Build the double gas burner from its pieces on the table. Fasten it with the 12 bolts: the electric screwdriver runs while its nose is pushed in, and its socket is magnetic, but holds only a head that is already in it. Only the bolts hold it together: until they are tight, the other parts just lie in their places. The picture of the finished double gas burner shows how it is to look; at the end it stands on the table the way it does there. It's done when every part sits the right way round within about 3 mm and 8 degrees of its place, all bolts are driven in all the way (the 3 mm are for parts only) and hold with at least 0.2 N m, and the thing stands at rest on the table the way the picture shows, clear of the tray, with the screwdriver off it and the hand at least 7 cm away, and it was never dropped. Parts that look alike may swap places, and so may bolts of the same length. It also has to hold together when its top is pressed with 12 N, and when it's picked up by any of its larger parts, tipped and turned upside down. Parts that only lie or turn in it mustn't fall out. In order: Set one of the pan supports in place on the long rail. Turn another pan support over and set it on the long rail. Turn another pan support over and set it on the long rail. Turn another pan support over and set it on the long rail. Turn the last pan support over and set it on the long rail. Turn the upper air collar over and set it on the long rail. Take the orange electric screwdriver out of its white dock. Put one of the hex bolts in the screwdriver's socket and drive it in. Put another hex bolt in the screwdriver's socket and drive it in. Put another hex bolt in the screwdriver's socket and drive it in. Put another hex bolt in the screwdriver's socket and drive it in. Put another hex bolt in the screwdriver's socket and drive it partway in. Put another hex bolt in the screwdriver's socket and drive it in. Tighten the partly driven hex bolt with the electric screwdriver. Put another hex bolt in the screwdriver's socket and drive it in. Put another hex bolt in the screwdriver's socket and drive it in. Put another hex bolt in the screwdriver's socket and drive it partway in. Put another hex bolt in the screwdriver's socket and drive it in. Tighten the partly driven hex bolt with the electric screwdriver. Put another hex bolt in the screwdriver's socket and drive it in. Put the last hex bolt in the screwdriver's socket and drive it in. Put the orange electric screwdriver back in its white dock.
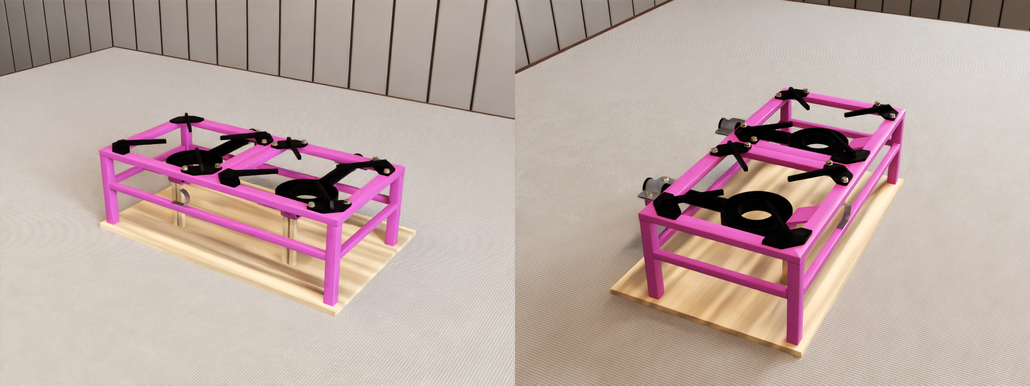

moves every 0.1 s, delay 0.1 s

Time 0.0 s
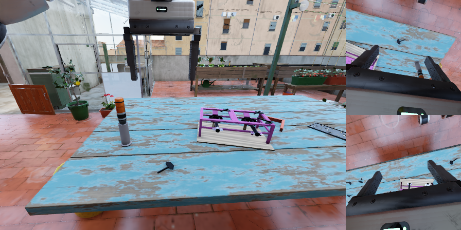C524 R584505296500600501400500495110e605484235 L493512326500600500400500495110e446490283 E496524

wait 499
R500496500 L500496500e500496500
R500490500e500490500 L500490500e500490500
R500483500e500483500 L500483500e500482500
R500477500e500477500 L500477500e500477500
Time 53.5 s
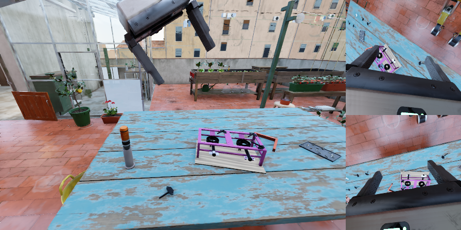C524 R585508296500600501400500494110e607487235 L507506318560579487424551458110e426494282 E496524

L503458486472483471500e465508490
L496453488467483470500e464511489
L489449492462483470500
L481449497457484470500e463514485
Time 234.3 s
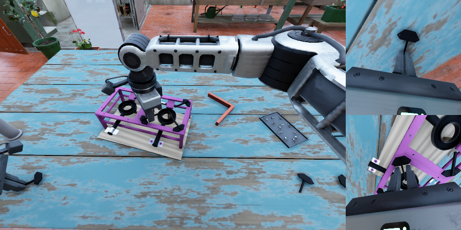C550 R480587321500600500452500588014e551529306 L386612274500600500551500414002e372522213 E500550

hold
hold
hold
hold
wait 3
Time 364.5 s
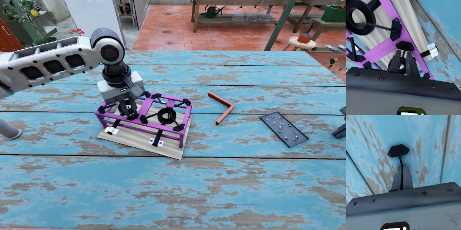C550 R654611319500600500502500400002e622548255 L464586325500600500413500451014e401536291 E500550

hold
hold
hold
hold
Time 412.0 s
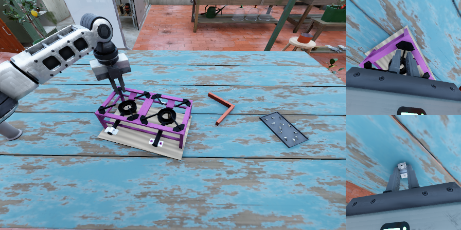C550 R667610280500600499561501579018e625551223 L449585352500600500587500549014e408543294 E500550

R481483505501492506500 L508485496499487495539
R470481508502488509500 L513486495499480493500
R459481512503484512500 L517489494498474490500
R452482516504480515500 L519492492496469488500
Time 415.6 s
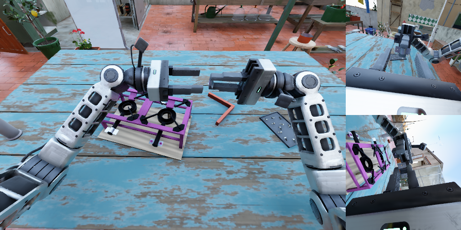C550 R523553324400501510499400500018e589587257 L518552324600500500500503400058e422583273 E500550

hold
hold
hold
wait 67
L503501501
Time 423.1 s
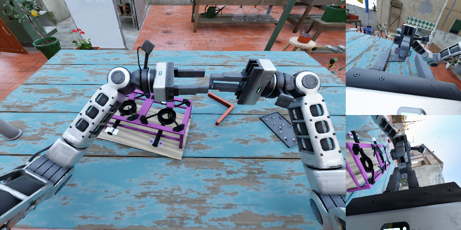C550 R523553324400501510499400501018e589587257 L522553325600499499499499400058e425584274 E500550

L510500500
L506500500
L502501500500500500460
L500500500500500500460
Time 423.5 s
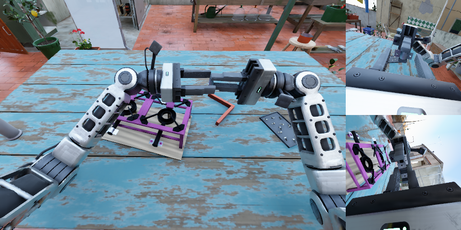C550 R523553324400501510499400501018e589587257 L525553325600499499499499400058e428584275 E500550

L500500500500500500460
L500500500500500500490
L500500500500500500490
L500500500500500500490
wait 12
R500500500500500500518
hold
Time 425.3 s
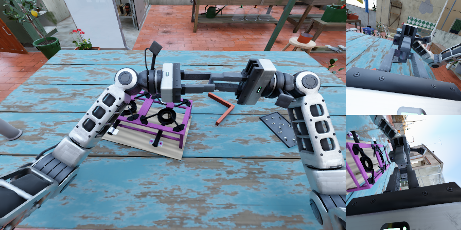C550 R523553324401501510499400501018e589587257 L525553325600499499499499400041e428584275 E500550

hold
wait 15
R502500500 L498500500
R506501499 L495500500
R512501498500500498500 L490502499503500503500
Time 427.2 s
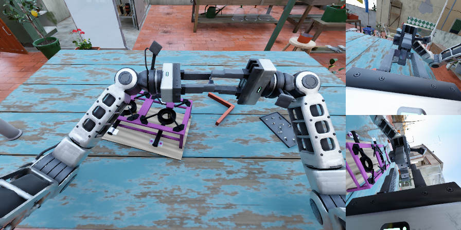C550 R524553324401501510499400501036e589587257 L525553325600499499499499400041e427584275 E500550

R517500497500500496500 L487504497507500506500
R523500494500500492500 L484507494512501510500
R528503491500500485500 L482512491517502515500
R530506488499500476500 L482516489522504519500
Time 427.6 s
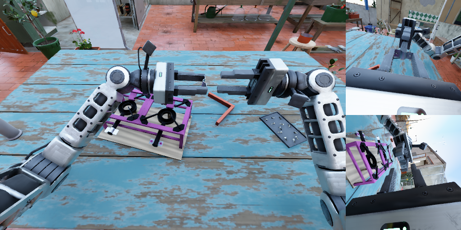C550 R531553323401507510493400501036e595584255 L520555323600507499499509400041e422582275 E500550

R530508485499499469500 L483517488525507522500
R531508483498499465500 L484517488526509523500
R533507482498499463500 L483518488525511523500
R534507482498498463500 L482518488524514523500
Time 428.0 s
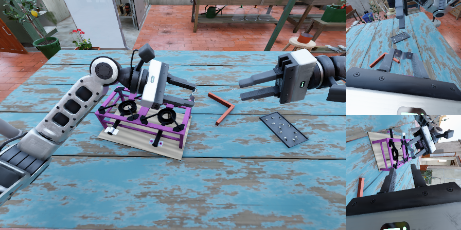C550 R544556317413548509452412502036e610570255 L513562318593537499483541410041e412574278 E500550

R535507482498498463500 L481517488523516524500
R536506483498498463500e519454505 L481516487522517524500
R536505483497498463500e516452505 L481516487520519523500
R535503483497498465500e510460506 L480516488518521523500
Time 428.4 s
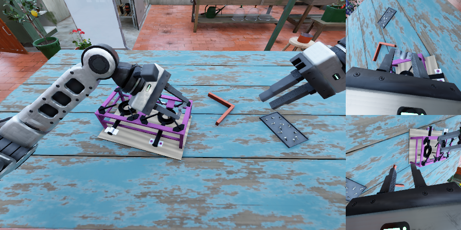C550 R559558309450587506413450502036e620551257 L505569313574567499448556436041e408566283 E500550

R530502485497498470500e504472507 L480515489516522523500
R523500488498498477500 L481515489514523523500
R517499492498499484500e501486503 L482515488512524524500
R510500495499499491500 L482516488510525524500
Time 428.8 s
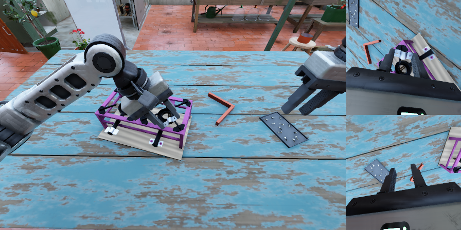C550 R572559303493600502400493501036e623538259 L497576308547588499415544472041e409558288 E500550

L483517490508526523500
L485518492505524520500e510481515
Re501498500 L488518494503520517500e507475514
L490516495501515513500e506481510
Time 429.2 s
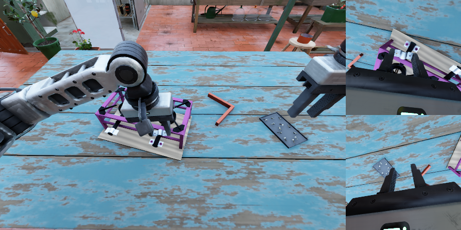C550 R575560302501600501400501500036e623537259 L490584303514599499402514511041e413551294 E500550

L494514497500510508500
L497511498500505504500
L499508499
hold
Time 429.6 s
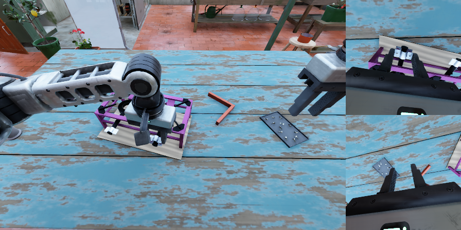C550 R575558302501600501400501500036e624535259 L486589302500600499404501527041e415546297 E500550

L500502500
hold
L500500500
hold
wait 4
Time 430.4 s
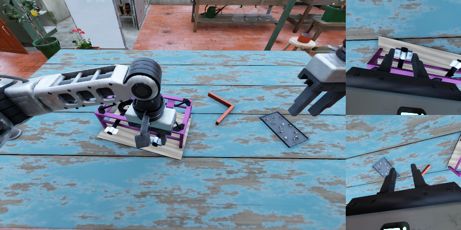C550 R574558302501600501400501500036e624535259 L486590302500600499404501527041e415546297 E500550

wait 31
L500501500
L500504501
L500506501
L500506501
L500505501
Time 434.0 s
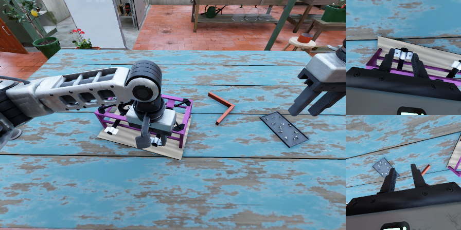C550 R574558302501600501400501500036e624535259 L486592302500600499404500527041e415547297 E500550

L500503500
hold
hold
hold
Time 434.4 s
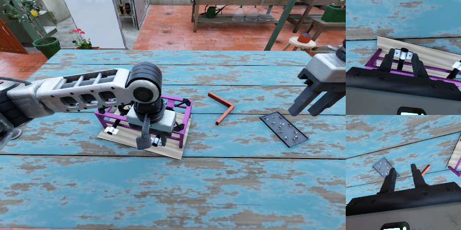C550 R574558302501600501400501500036e624535259 L486593302500600500404500527041e415547297 E500550

hold
hold
hold
hold
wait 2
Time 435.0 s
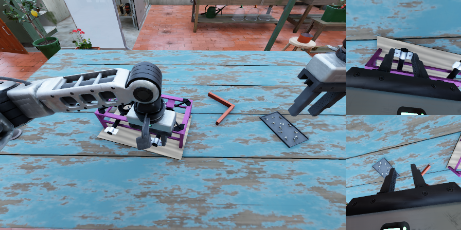C550 R574558302501600501400501500036e624535259 L486593302500600500404500527041e415547297 E500550

hold
hold
hold
hold
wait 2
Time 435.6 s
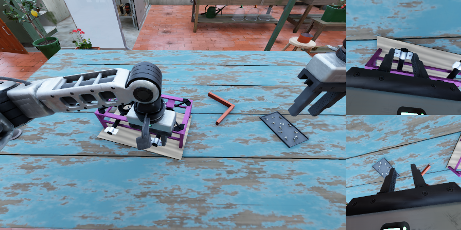C550 R574558302501600501400501500036e624535259 L486593302500600500404500527041e415547297 E500550

hold
hold
hold
hold
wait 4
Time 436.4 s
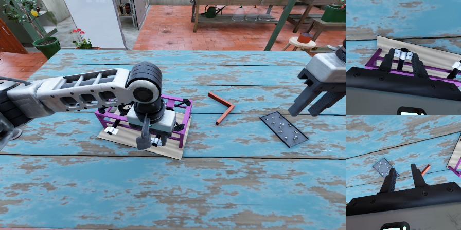C550 R574558302501600501400501500036e624535259 L486593302500600500404500527041e415547297 E500550

hold
hold
hold
hold
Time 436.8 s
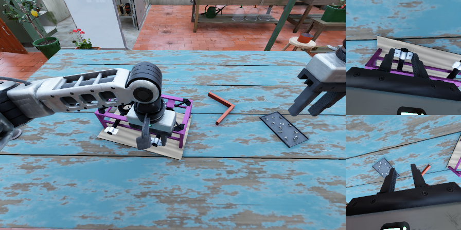C550 R574558302501600501400501500036e624535259 L486593302500600500404500527041e415547297 E500550

hold
hold
hold
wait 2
L500502500500500500515
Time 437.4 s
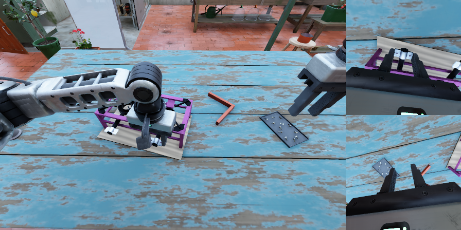C550 R574558302501600501400501500036e624535259 L486593302500600500404500527041e415547297 E500550

L500502500500500500507
hold
hold
hold
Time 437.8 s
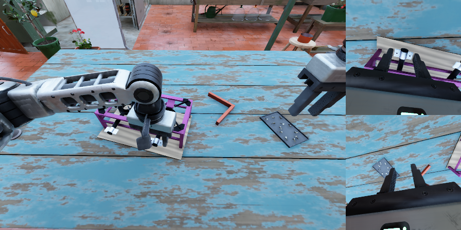C550 R574558302501600501400501500036e624535259 L486593302500600500404500527048e415547296 E500550

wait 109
R501500501500500500473 L500499500
R506499504e501495498 L500496500
R512498509 L498492500500500500512
R520495515e503489495 L492487501500502500500
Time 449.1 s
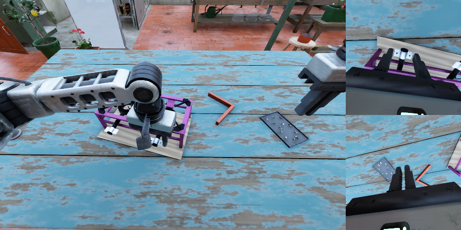C550 R575558302501600501400501500008e624534259 L486592302500600500404500527048e415547297 E500550

R527494521e503486495 L484484502500503500500e485484497
R533492527e501487498 L472482503500505500500e474478492
R537492531e499490503 L462482504500507500500
R538491532 L455485505499508500500
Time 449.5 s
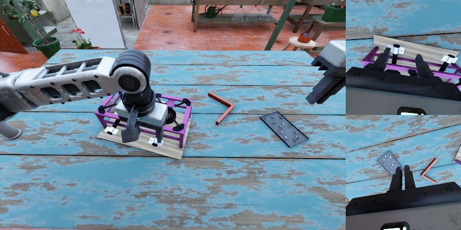C550 R586556311501600500400501500008e625529257 L480586303500600500405500531060e408541295 E500550

R536491531e496491511 L451487506499509500500
R532493528 L450488507500510500500
R526494522e496492511 L450487507500510501500
R518497515500500499500 L450486507500510501500
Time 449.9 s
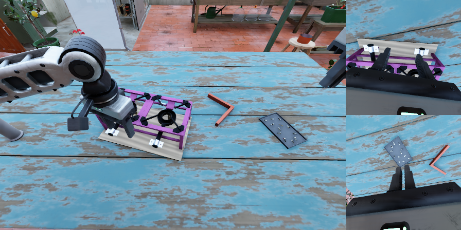C550 R603556325500600500400500500008e624531263 L461584307501600500410501544060e392539284 E500550

R512497510 L449485508500510500500
R505499505 L449485508500510500500
L449486508500510501500
L449487508500510501500
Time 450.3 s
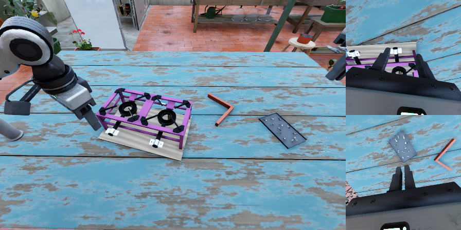C550 R609555330501600499400501500008e623529266 L439578310501600500417501556060e380534269 E500550

L448488507500510500500
L447488506500510500500
L448487505500510501500
L449486506500510501500
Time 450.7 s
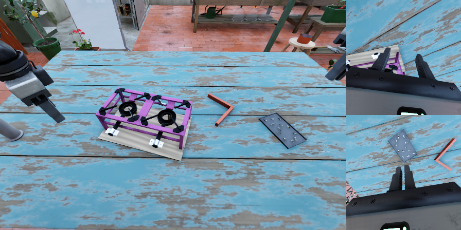C550 R609555330501600500400501500008e623529265 L416572313501600500427500568060e374531256 E500550

L449486507500510500500
L449486507500509500500
L449485506500510501500
L448485507500510501500
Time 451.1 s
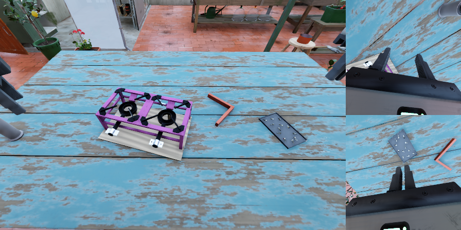C550 R608555330501600500400501500008e623529265 L394566316501600500437501578060e372529250 E500550

L448486508501510501500
L449486508501510500500
L450485507500510501500
L452487508500509501500
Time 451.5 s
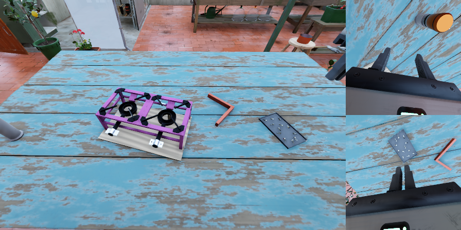C550 R608555330501600500400501500008e623529265 L372560319501600501449500586060e373528250 E500550

L457491508500509501500
L465495506500507501500
L474497504501505501500
L485500502
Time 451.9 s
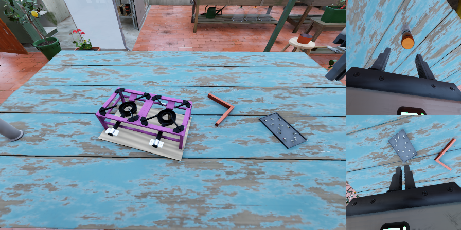C550 R609555330501600500400501500008e623529265 L354556322501600500460500592060e375527258 E500550

L494502501500501501500
L498502501
hold
hold
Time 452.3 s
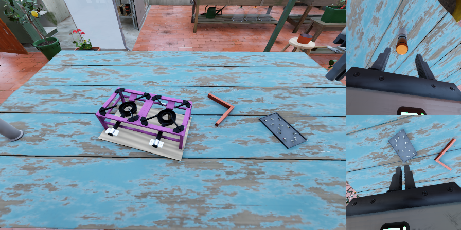C550 R609555330501600500400501500008e623529265 L349556322500600500462500593060e375527259 E500550

hold
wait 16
L500503500
L501507498
L501515497
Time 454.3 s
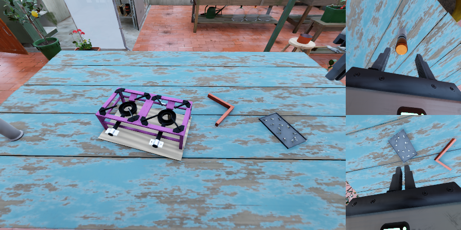C550 R609555330501600500400501500008e623529265 L349557322500600501462500593060e375527259 E500550

L501524497
L501531498
L500535499
L500536500
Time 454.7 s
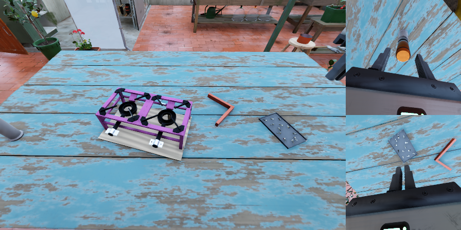C550 R608555330501600500400501500008e623529265 L350566321500600500462500593060e374529255 E500550

L500532499
L500525499
L500516500
L500509501
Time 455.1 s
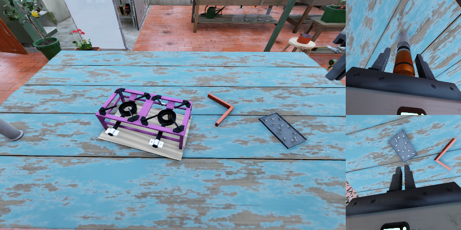C550 R609555330501600500400501500008e623529265 L350580321500600500462500593060e373532253 E500550

hold
L500501500500500500460
L500500500500500500460
L500500500500500500460
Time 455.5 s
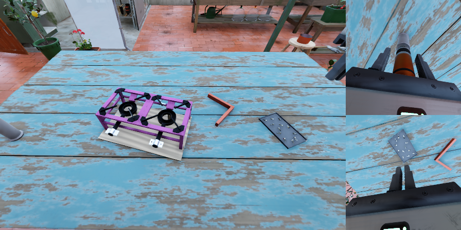C550 R609555330501600500400501500008e623529265 L350582321500600500462500593059e373533253 E500550

L500499500500500500490
L500499500500500500490
L500499500500500500490
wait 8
Le501511501
Re500500500
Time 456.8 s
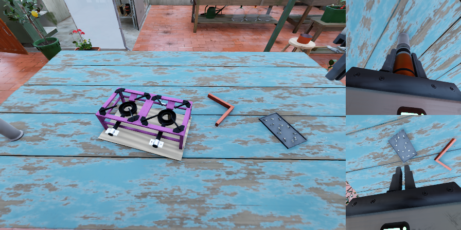C550 R609555330501600500400501500008e623529265 L350582321500600500462500593034e373533253 E500550

Le501505500
hold
hold
hold
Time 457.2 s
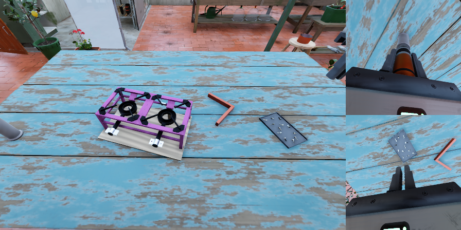C550 R607552328501600500400501500008e622527264 L349579319500600501462500593034e372532251 E500550

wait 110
R500501500500501500500
R500505501500505500500e501497498 L500496500
R500511503500510500500 L500491499e500498500
R500521505500517500500e501501497 L500484499
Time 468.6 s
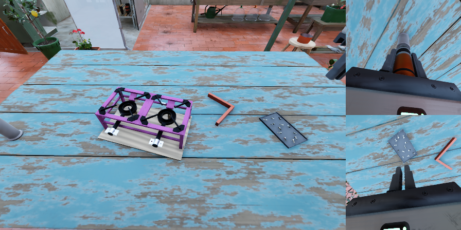C550 R607553329501600500400501503008e622526264 L349579319500600500462500593034e372532251 E500550

R500531506500523500500 L500477500e501499503
R499537508501530500500e501507498 L501471501
R499543509500535500500 L501470500
R499542511501536500500 L501468501
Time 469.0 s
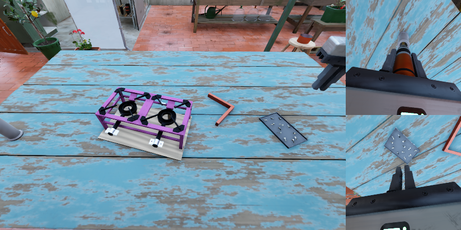C550 R607566331501600499407502536008e622529264 L349570319500600500462500592034e373531253 E500550

R498545511500536500500 L500469500
R499545511500537500500 L499469500
R498544510501536500500 L500470502
R500542510501534500500 L505474505e503487509
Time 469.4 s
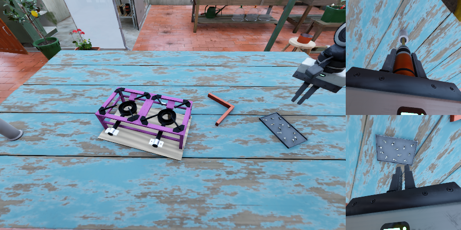C550 R606585336501600499438502579008e621535266 L348557319500600500462500593034e374528256 E500550

R500540509501531500500e492515508 L512478509e503483507
R500534507500524500500 L520484516
R499526504500516500500 L528490522e507492515
R499515503501509500500e498506502 L536494528
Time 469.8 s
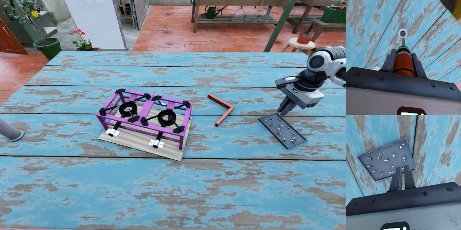C550 R607605341501600499479501598008e619544270 L354551325500600500462500593034e377526263 E500550

R500509500501504500500 L540497528e511497520
R500504500 L543498525
L545497519
L548499510e504500507
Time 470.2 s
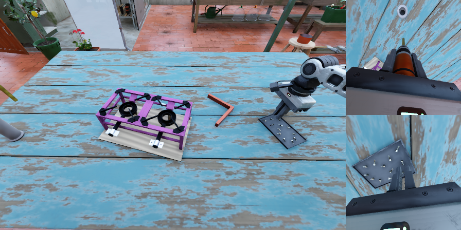C550 R607610341501600499487501599008e618545271 L371550336500600500462500593034e381525271 E500550

Re500503500 L551499503
L552498497e501499501
L552498494e501496500
L553495493e502488501
